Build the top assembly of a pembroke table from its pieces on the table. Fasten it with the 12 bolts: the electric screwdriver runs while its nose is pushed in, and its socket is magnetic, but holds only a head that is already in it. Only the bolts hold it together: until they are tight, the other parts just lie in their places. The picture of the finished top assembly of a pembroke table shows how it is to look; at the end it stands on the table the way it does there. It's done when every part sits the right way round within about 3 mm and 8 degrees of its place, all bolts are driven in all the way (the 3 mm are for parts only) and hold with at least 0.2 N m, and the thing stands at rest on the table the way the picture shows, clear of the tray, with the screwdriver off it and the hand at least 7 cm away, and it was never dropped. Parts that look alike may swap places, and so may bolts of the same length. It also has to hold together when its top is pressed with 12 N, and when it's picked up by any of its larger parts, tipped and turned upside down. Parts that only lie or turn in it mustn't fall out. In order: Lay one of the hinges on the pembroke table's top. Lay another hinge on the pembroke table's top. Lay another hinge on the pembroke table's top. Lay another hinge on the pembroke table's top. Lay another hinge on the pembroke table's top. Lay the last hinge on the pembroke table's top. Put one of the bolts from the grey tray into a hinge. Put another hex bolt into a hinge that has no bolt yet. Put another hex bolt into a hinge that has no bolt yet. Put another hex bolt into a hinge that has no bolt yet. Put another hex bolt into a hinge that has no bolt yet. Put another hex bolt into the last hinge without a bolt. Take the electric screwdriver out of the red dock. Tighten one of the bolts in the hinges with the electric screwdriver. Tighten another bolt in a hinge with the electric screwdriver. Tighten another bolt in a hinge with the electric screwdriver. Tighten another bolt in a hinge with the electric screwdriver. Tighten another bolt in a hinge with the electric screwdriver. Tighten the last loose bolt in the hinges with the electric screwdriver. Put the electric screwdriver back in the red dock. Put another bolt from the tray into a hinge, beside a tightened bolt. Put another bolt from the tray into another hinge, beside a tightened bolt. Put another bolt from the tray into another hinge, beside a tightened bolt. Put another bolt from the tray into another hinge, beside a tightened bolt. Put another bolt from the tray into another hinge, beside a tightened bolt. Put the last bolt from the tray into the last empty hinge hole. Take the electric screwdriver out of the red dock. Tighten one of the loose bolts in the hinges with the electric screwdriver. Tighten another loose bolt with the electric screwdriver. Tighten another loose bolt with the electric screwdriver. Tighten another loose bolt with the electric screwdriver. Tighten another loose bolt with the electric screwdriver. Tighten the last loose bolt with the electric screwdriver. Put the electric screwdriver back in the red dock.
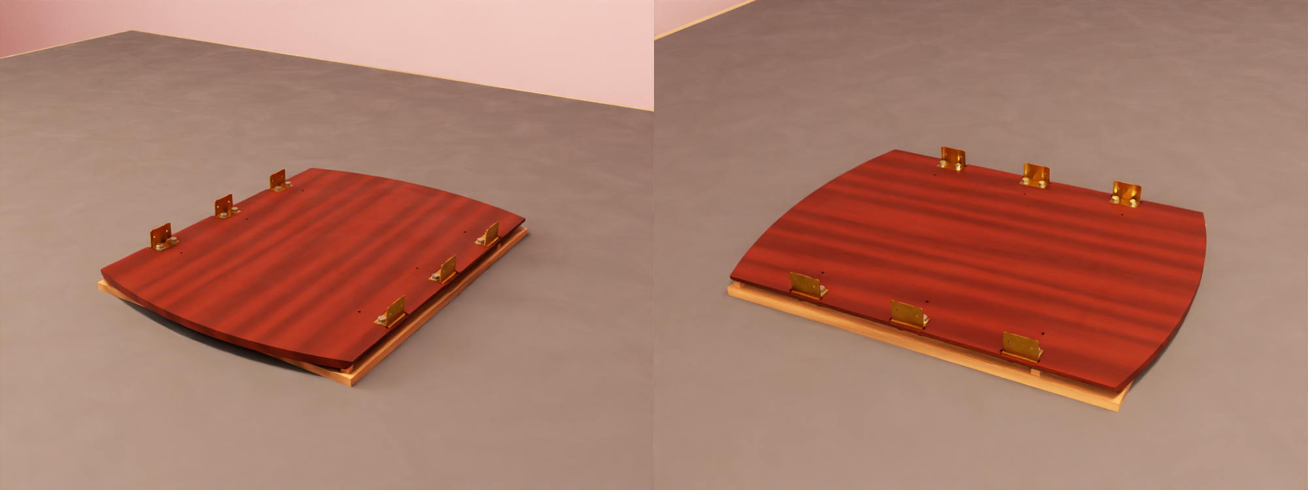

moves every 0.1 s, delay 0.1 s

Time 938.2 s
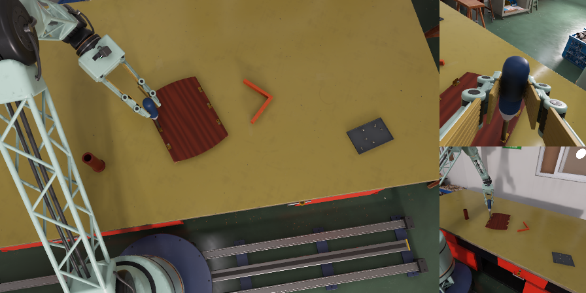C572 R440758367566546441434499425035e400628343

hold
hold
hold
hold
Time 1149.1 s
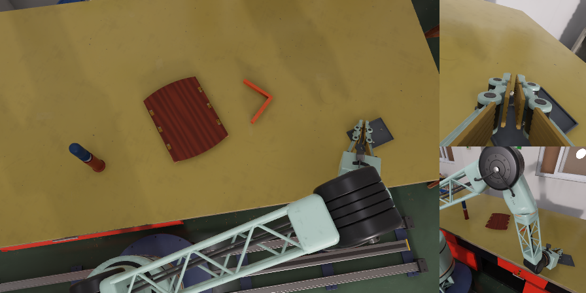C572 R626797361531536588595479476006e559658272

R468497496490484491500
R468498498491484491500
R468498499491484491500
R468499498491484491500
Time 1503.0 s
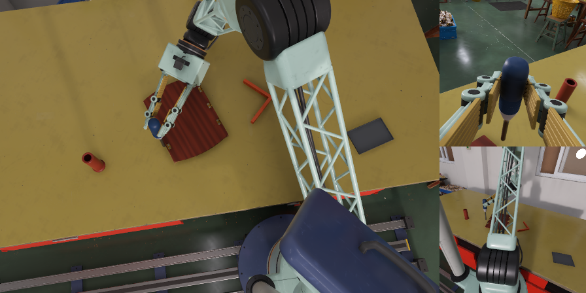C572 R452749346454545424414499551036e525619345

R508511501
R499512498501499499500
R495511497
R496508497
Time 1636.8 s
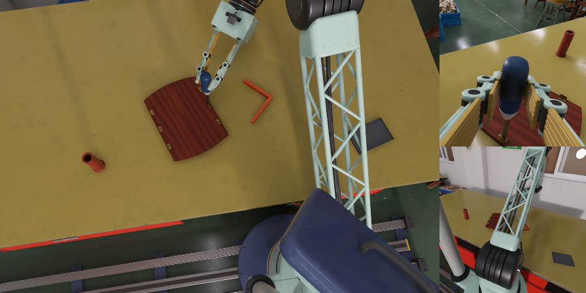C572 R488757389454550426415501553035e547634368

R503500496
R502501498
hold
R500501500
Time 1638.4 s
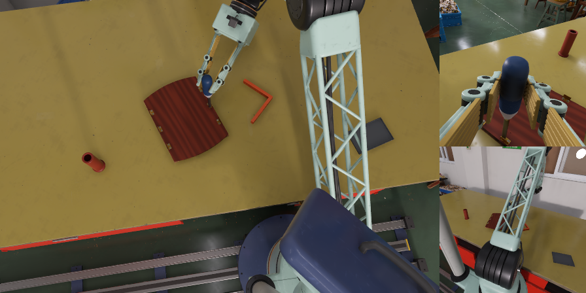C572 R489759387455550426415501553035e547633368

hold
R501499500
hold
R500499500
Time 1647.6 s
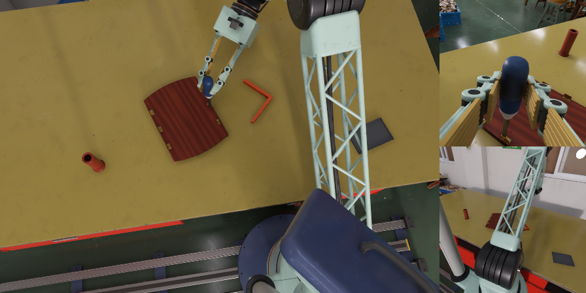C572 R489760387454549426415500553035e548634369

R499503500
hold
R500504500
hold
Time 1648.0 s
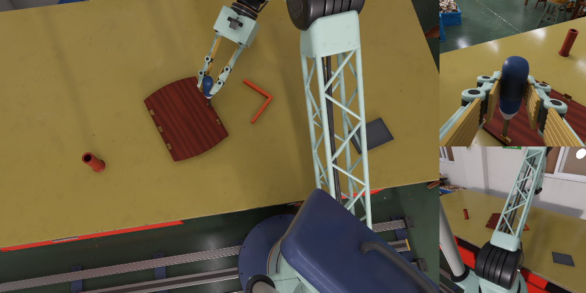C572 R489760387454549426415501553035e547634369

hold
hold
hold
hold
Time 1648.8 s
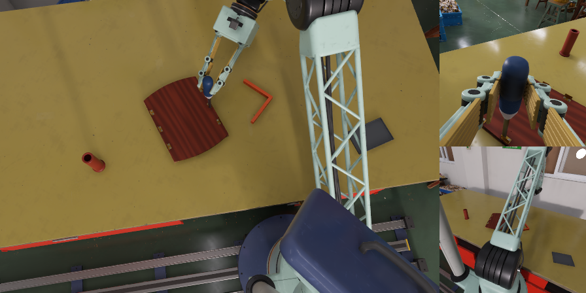C572 R489761387455549426415501553035e547635369

hold
hold
hold
hold
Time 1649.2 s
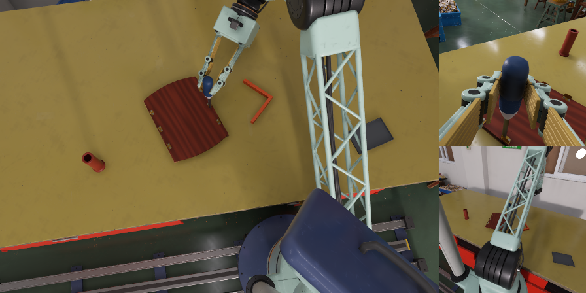C572 R489761387454549426415500553035e547635369

hold
hold
hold
hold
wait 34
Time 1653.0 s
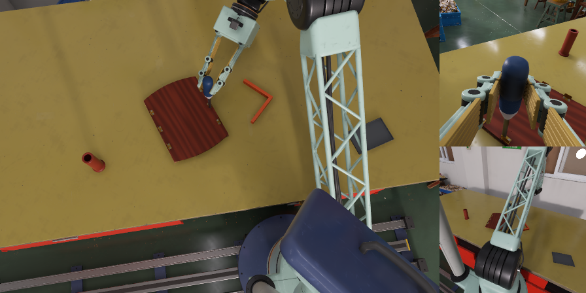C572 R489760387454549426415500553035e547635369

hold
hold
hold
hold
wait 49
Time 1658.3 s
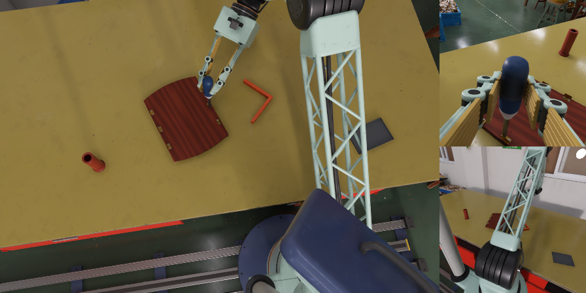C572 R489760387454549426415500553035e547635369

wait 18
R499502499
R497500498
R494498497500500499500
R489499494501500497500
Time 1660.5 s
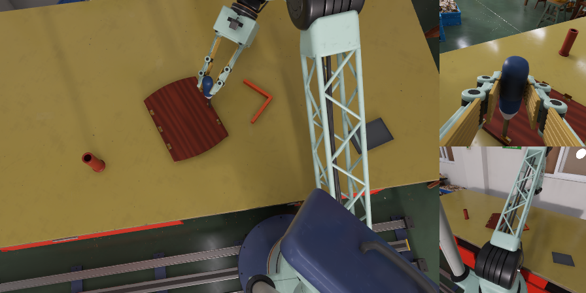C572 R489760387455550426415501553035e547634368

R485501491503500495500
R481502489505500492500
R480502489506500490500
R479504489507500489500
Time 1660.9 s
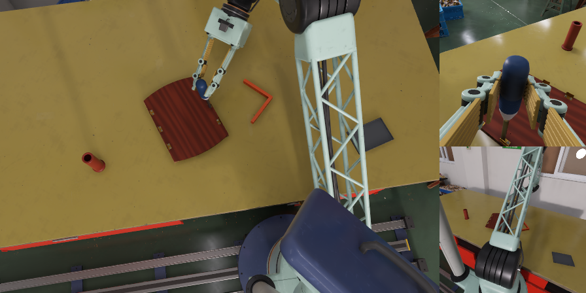C572 R484760384460557428415507553035e542630363

R481505489507501490500
R483505491506501491500
R487504493505501492500
R491503495504501494500
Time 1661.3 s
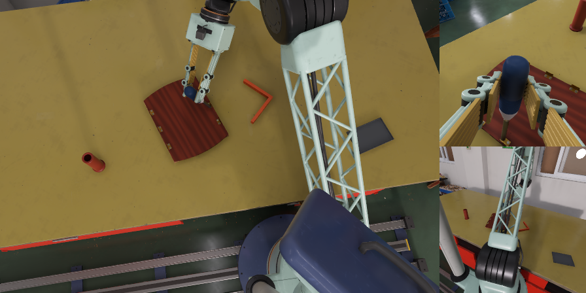C572 R476762380472570434417517554035e533623354

R495501497503500495500
R498500499
R500499501
R500497501
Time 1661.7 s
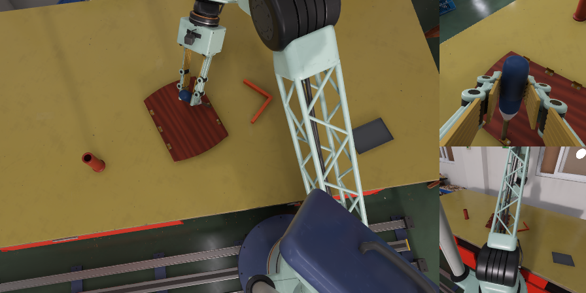C572 R473763378477574437419521554035e529622350

R500496500501501499500
R499495500
R500494499
R501493499499500502500
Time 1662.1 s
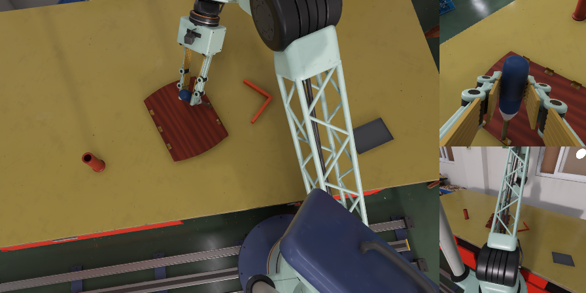C572 R473762378477575438419521555035e529621350

R505493498498500504500
R513493498496500507500
R521493497493500510500
R526493497492500513500
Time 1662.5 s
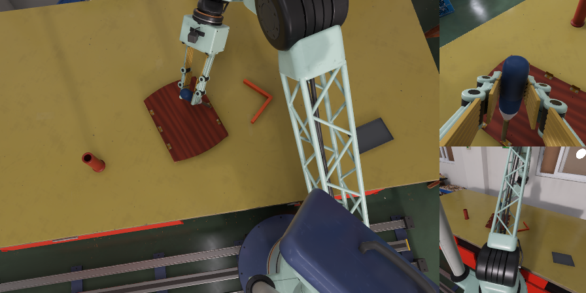C572 R475759377473572436418518555035e532620350

R529494496491500515500
R531496496491500515500
R529498498491499513500
R523499498493499510500
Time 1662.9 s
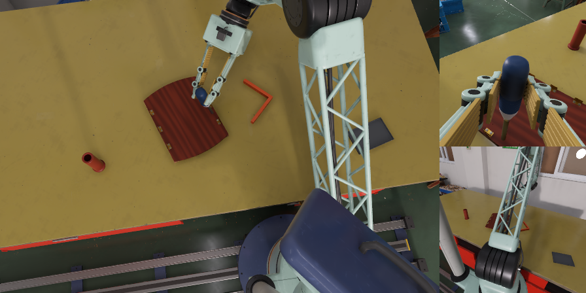C572 R486757376459558430416506554035e544622357

R515500498495499507500
R510500499497499503500
R506501501498499501500
R503501501
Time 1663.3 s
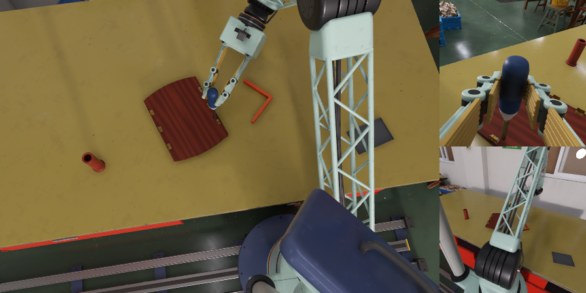C572 R494757375453547426416500554035e551627363

R502501501
hold
hold
hold
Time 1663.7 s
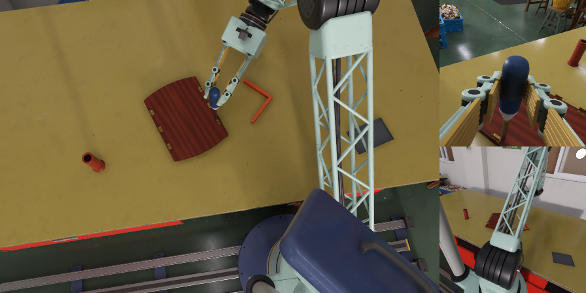C572 R495757375453547425415500553035e551628364

hold
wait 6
R500499500501500500500
hold
hold
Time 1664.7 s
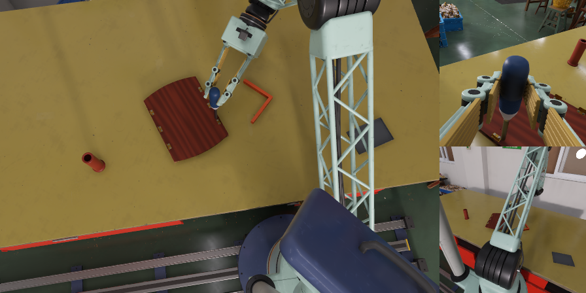C572 R495757375453547425415500553035e551628364

hold
R500500500
hold
hold
hold
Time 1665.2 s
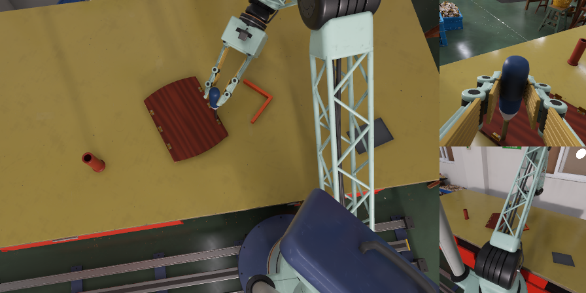C572 R495757375453547425415500553035e551627363

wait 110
R502499498
R503500495
R504500494
R503500496
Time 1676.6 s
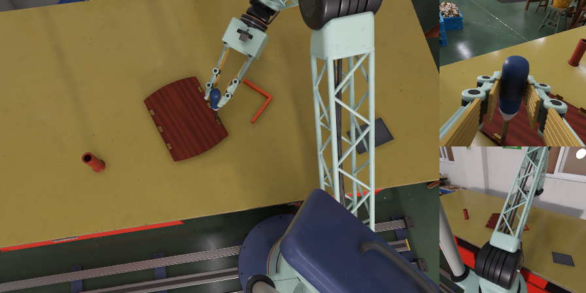C572 R495758374453547426415500553035e551627363

R503500498
R501501499
R500501500
R500501500
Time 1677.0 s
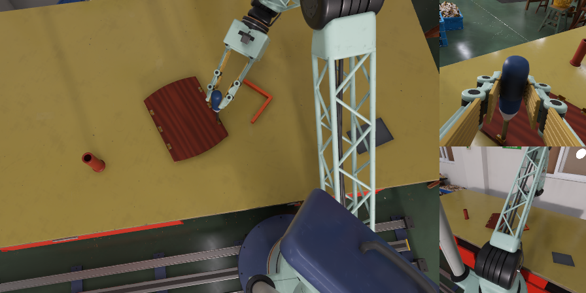C572 R496758373453547425415500553035e552626363

hold
R500500500
hold
R499500501
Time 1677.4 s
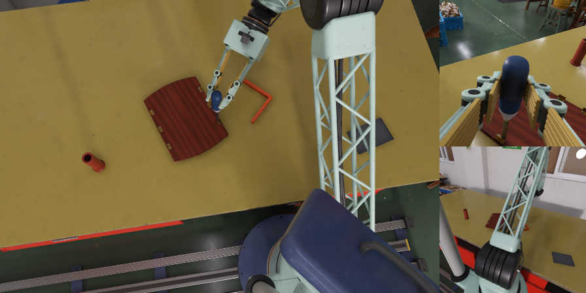C572 R496758373453548425415500553035e552627363

hold
R500500500
R501499499
R501499499
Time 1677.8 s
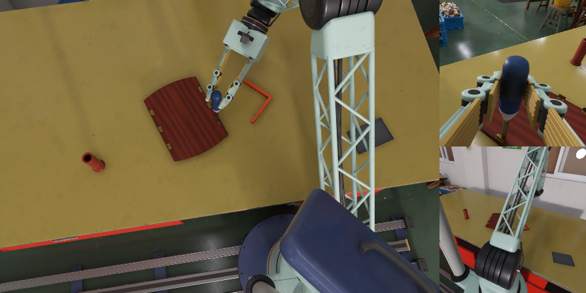C572 R496759373453548425415500553035e552627363

R501499500
R501500501
hold
R500499502
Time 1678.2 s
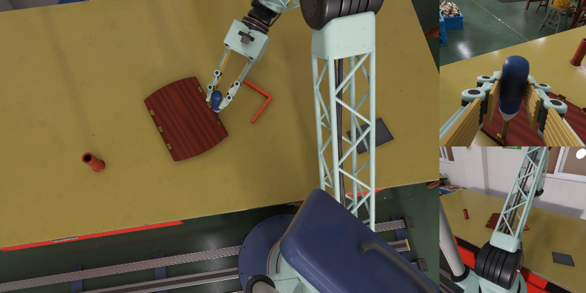C572 R496759373453547425415500553035e552627363

R499499501
hold
hold
hold
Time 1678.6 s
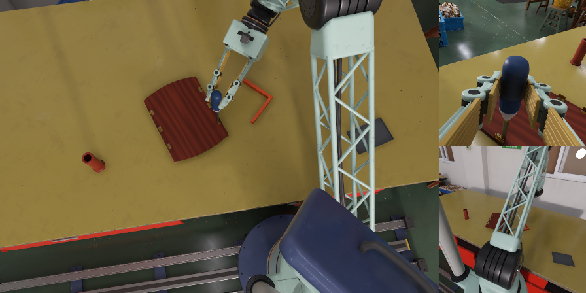C572 R496759373453547425415500553035e552627363

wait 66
R500500500
R500501500
R500502500
R500502500
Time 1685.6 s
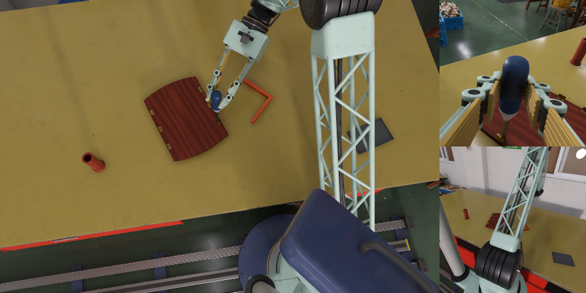C572 R496759373453547425415500553035e552627363

R500503500
R500503500
R500503500
R500503500
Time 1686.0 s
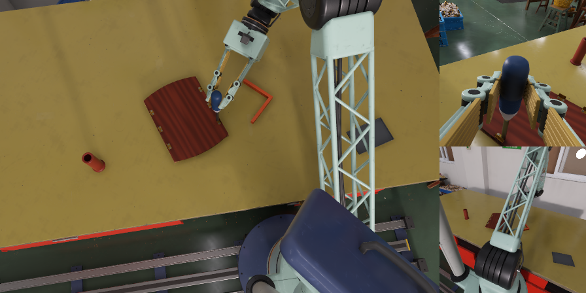C572 R496759373453547425415500553035e552628364

hold
R500503500
hold
R500503500
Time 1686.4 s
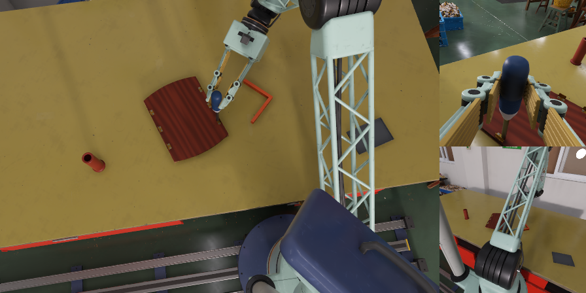C572 R496760373453547425415500553035e552628364

hold
hold
R500503499
hold
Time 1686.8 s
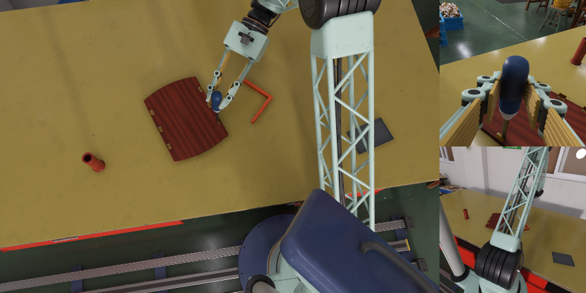C572 R496760373453547425415500553035e552628364

R500503500
hold
hold
hold
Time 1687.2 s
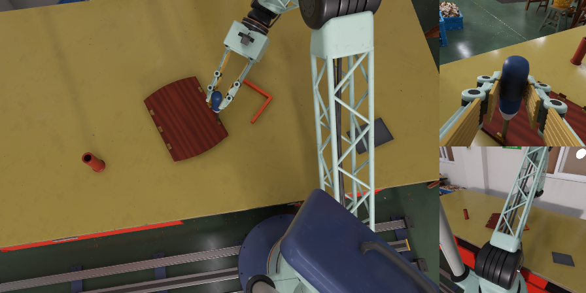C572 R496760373453547425415500553035e552628364

R499503499
hold
R500503500
R500503500
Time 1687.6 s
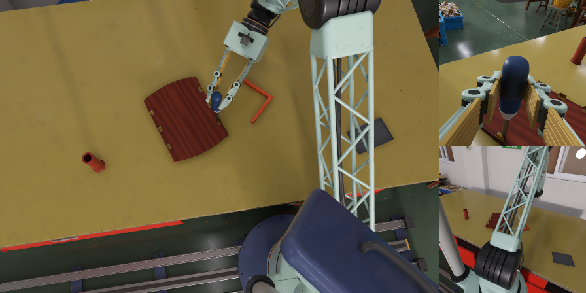C572 R496760373453547425415500553035e551628364

hold
hold
hold
R500503500
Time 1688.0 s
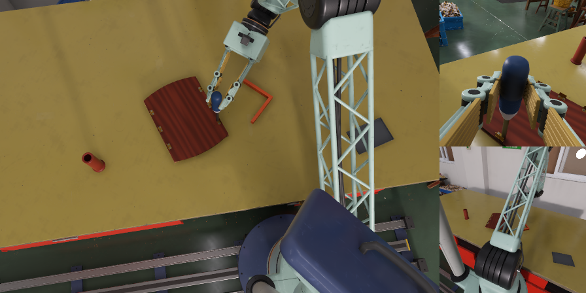C572 R496761373453547425415500553035e552628364

hold
hold
hold
hold
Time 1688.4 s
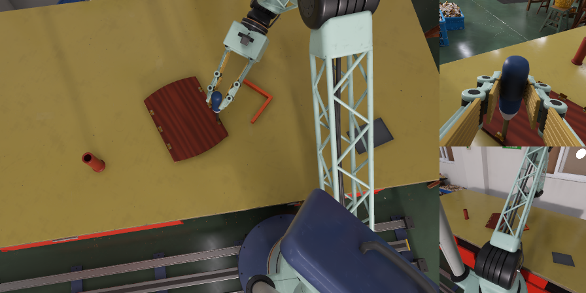C572 R496761373454547425415500552035e551629365

hold
hold
hold
hold
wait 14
